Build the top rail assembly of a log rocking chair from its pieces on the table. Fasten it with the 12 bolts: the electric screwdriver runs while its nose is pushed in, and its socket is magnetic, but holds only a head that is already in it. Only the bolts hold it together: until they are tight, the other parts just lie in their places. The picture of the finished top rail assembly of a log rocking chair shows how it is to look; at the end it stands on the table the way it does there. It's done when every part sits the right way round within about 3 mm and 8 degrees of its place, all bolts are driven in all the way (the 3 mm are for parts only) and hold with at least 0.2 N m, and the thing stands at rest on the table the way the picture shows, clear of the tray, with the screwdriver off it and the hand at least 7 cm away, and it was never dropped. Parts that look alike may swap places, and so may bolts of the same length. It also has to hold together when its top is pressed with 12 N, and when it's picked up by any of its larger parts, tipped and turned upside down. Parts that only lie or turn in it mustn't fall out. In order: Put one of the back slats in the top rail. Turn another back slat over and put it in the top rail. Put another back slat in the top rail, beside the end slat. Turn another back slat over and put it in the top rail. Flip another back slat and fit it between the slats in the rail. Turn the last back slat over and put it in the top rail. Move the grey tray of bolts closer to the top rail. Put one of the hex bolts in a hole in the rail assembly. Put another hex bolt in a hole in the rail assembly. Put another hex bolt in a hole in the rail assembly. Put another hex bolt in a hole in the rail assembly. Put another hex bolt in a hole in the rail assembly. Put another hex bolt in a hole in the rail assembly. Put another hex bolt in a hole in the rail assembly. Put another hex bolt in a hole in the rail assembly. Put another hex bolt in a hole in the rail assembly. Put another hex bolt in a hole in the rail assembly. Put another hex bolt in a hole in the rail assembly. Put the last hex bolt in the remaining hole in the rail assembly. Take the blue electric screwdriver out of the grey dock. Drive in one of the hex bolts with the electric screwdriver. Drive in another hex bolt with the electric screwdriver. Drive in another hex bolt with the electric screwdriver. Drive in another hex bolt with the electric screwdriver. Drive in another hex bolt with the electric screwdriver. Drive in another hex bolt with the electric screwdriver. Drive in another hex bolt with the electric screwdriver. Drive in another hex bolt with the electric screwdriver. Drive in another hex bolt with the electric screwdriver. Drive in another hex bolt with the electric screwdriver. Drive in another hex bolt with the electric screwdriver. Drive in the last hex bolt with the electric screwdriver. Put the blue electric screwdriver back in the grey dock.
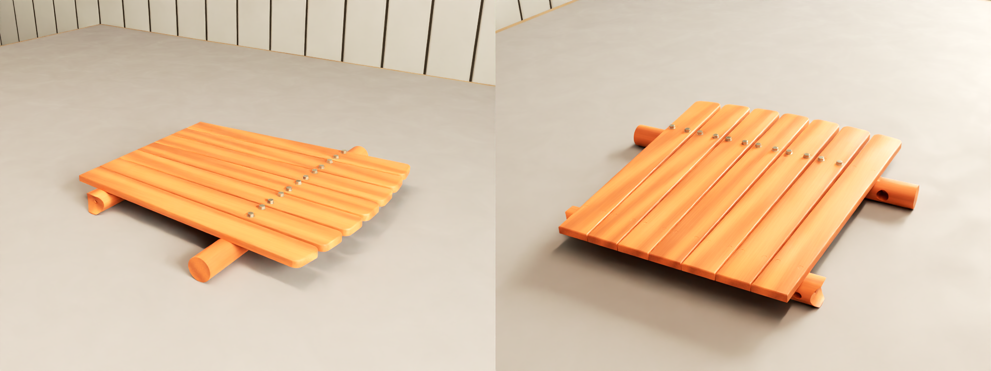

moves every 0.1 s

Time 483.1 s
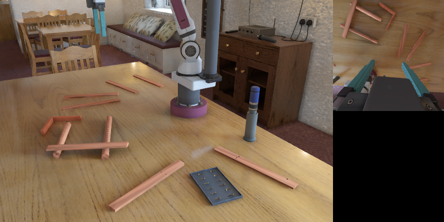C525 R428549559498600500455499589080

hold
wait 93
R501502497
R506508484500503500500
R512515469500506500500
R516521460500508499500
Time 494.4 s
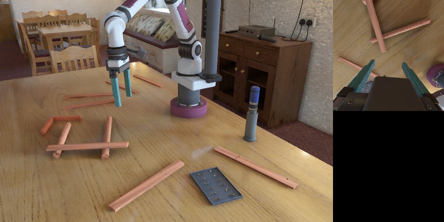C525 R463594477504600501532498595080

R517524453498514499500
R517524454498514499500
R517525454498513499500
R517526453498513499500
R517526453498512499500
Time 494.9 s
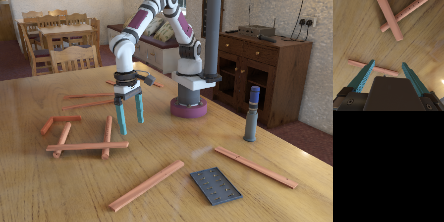C525 R473607452505600499554498584080

R517525453498511500500
R517524453498511500500
R516522454498510499500
R515520459498507499500
R513516468498505500500
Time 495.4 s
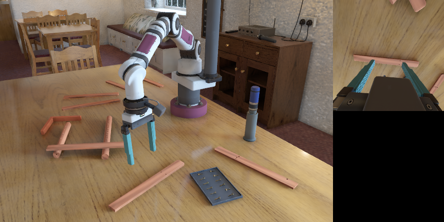C525 R482619430506600498567498574080

R507509482498503500500
R502503493
hold
R499500499
hold
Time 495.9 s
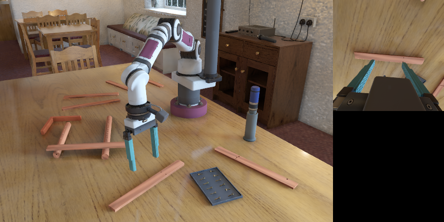C525 R483620427506600497569499573080

hold
hold
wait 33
R501503500500493500466
R504507500500479501500
R505510500500470502500
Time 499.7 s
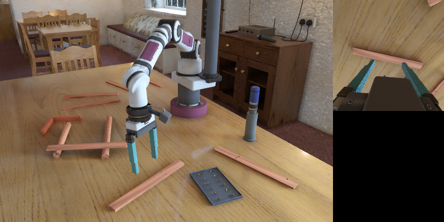C525 R484622427505600497553499585073

R505510500499467502500
R505510500500467502500
R504509500500467502500
R503508500500467502500
R503508500500467502500
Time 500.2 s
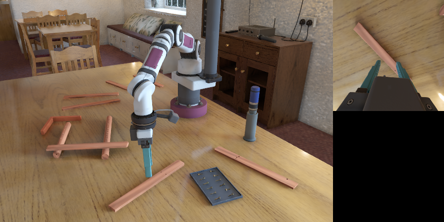C525 R484627427502600500493500600046

R503509500500467502500
R503509500500467502500
R503510500500467502500
R502511500500467502500
R501511500500472502500
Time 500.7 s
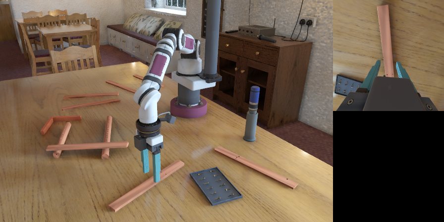C525 R484632425499600500437499578046

R501510499500481501500
R501510500500490500500
R500510500
R500507500
hold
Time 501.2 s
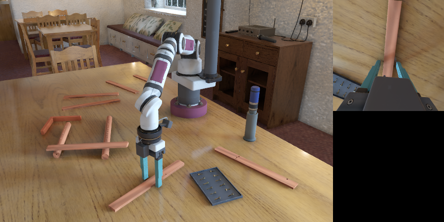C525 R484637425498600500427499569046

hold
R500500500
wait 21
R500500500500500500460
R500500500500500500460
R500500500500500500460
hold
R500500500500500500468
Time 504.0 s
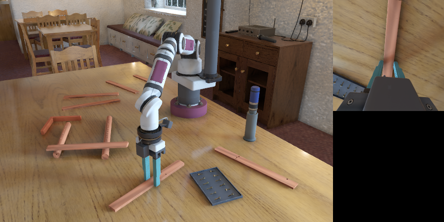C525 R484637425498600500428499569029

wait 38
R500498500
R500490500
R498482502500501500500
R490477510500504500500
R480476520500506500500
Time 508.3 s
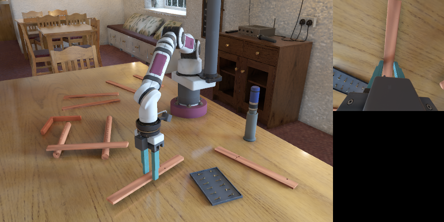C525 R482630427498600499429499571029

R471481530501509500500
R466489537501512500500
R463494539501513500500
R462496539501514500500
R462497540501515500500
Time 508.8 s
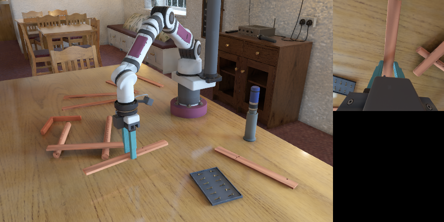C525 R465624446499600499446500584029

R462498540501515501500
R462499540502515501500
R463499540502515500500
R462499540501515500500
R460498540501514501500
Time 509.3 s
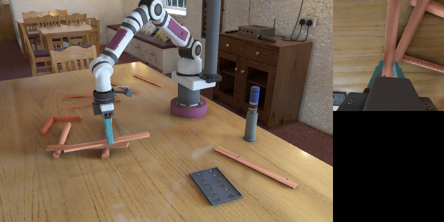C525 R446623467499600500471500596029

R461499539501513501500
R464501537501511500500
R470504531501509500500
R476508524501506501500
R486511515501504501500
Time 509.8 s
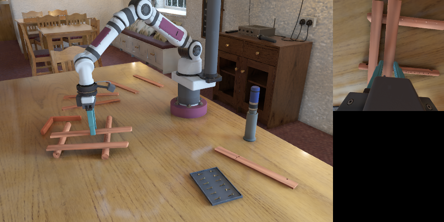C525 R429625485499600501489499599029

R494512507
R498508503
R500503501
hold
hold
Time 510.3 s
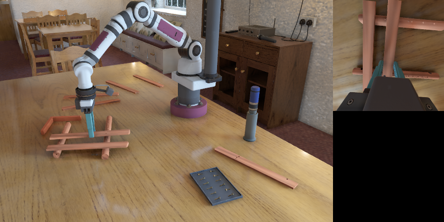C525 R428628487499600501490498600029

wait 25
R499502501499501500500
R499504501
R500505500
R501504500
R501504500
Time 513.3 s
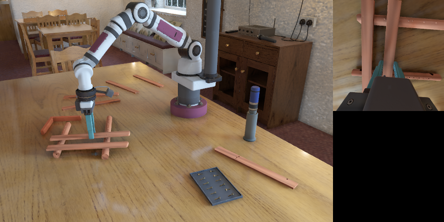C525 R428630487499600501491499600029

R500503500
hold
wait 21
R500500500500500500514
R500500500500500500508
hold
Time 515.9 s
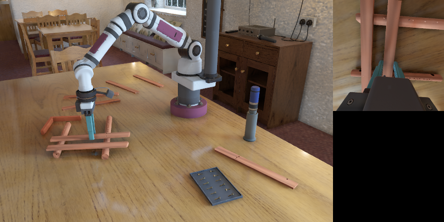C525 R428631487499600501491499600034

hold
hold
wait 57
R500498500500500500540
R499490501500499500540
R498483505500496500540
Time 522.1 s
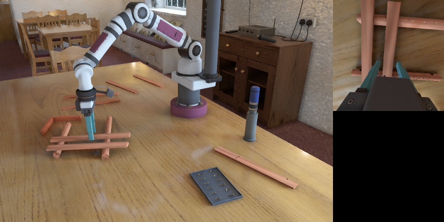C525 R427629487499600501491499600054

R496482519501490499500
R494485533501484499500
R492490544501478499500
R491494550502474499500
R490497551502471499500
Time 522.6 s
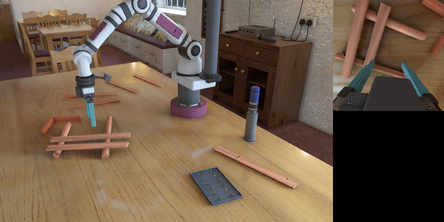C525 R423622504499600501459499591079

R489498551502469499500
R488499551503468500500
R488500552503467500500
R488499552503466499500
R488499551503465499500
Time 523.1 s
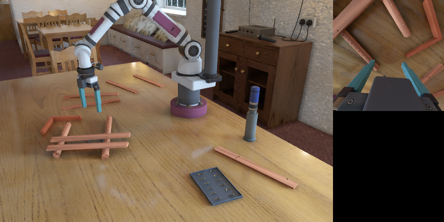C525 R416621530499600503415498552079

R488499552503466500500
R488499553502467500500
R488499552502468499500
R488499551503469499500
R488500550503472500500
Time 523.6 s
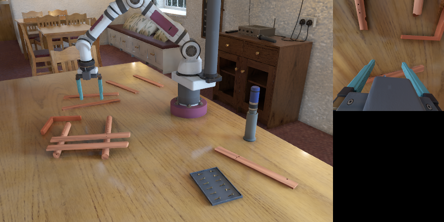C525 R410621555498600505400499494079

R489501547502476500500
R491500541502481500500
R493499533502486500500
R495499519501493501500
hold
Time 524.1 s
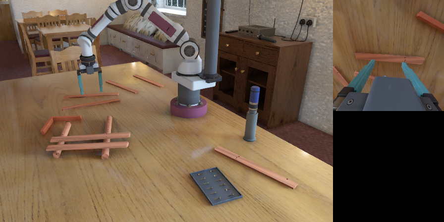C525 R406621573497600506407499464079

hold
R500500500501500500500
hold
hold
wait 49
R500500500500500500467
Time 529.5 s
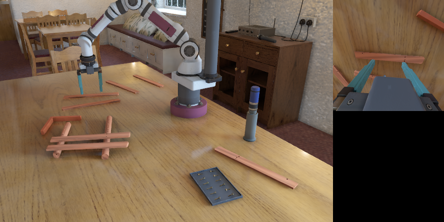C525 R406621573496600507407499464079

R507502503497507501500
R517505507493519503500
R523506510490528504500
R523506510489532504500
R521505509489532504500
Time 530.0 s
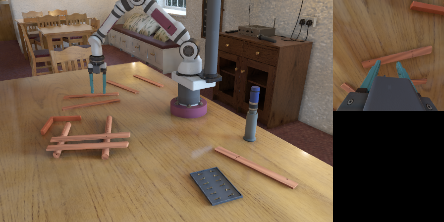C525 R414623578491600496400491500046

R519505508488533505500
R519506508488533505500
R518506509489533504500
R518507509489532504500
R517508510489532504500
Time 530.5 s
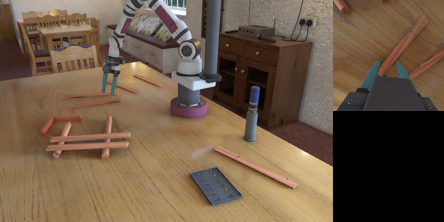C525 R424626585475596484420489560046

R517509510489530504500
R516510508490528504500
R513511507492524503500
R510513506493519502500
R506512504495513502500
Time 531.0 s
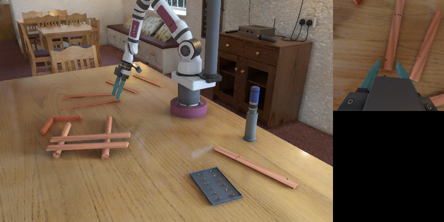C525 R433632591461591483458498591046

R503510503498507501500
R501509501500503500500
R500509500
R500506500
R500502500
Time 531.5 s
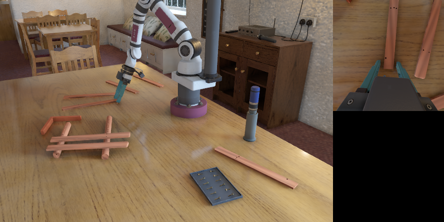C525 R434636592459590485464499593046

hold
hold
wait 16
R500500500500500500460
R500500500500500500460
R500500500500500500460
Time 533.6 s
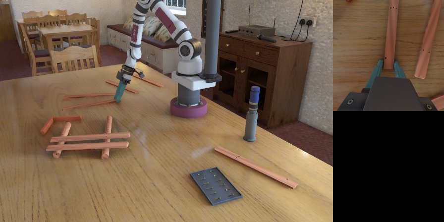C525 R434636592459590485464499593028

hold
hold
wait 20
R500498500
R500485500
R500470500
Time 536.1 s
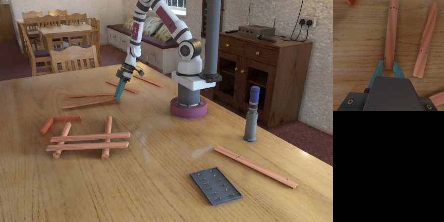C525 R434632592459590485464499593028

R500465500501500499500
R501466500502499497500
R502470500504498495500
R503475501506497493500
R502476501508496492500
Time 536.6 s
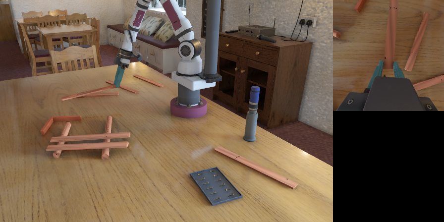C525 R435616592467594491460495592028

R502475501509496492500
R502472502511496490500
R504469502513495487500
R507463502517494484500
R509457501521492481500
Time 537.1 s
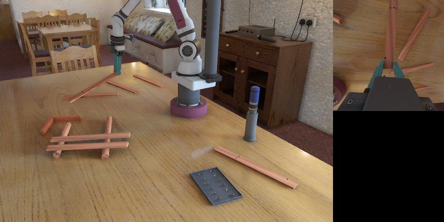C525 R437598591490598514449483584028

R511452501524491478500
R512450500526491476500
R512450499527491476500
R513450497527491476500
R513449495527491475500
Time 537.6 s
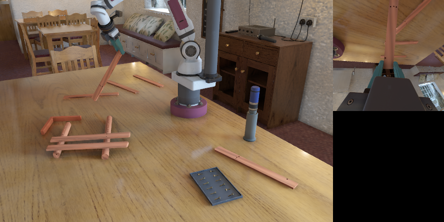C525 R442572588522578559426474562028

R513447493527491475500
R516448488527491474500
R520453482527491475500
R524476476526491476500
R526503472525492477500
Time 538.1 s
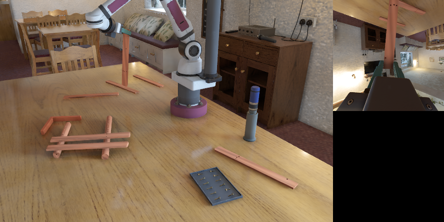C525 R452554578531528591408486536028

R521522475521494480500
R514530481516496484500
R507532488509498490500
R501531493503499495500
R498530496
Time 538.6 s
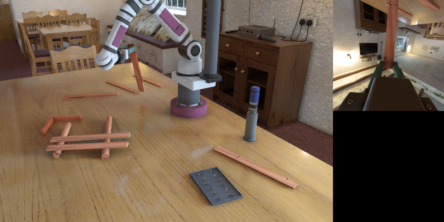C525 R456571570528501596404499528028

R497529496
R492528487494502502500
R486529475488504504500
R480528466483506506500
R477529464479507508500
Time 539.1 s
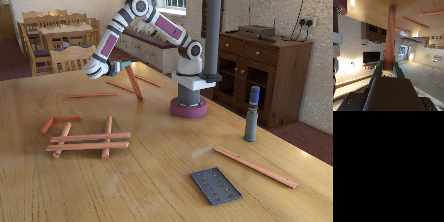C525 R449585558535519592407499536029

R474532464477508510500
R471535465476508512500
R469538470474508513500
R468541476473508514500
R468545482474509516500
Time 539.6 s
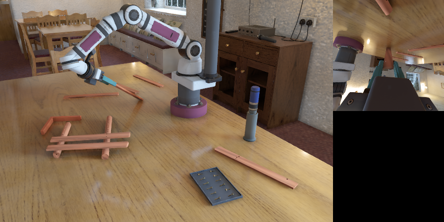C525 R434604543540562568414499551029

R468548487474509517500
R471549490474507518500
R476548492475506519500
R484541493478503517500
R490532494481501515500
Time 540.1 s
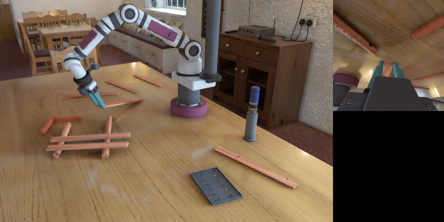C525 R422627540523592532421499561029

R494525495485500512500
R497520497488501510500
R498518499489500509500
R499517499489500508500
R499511499492500505500
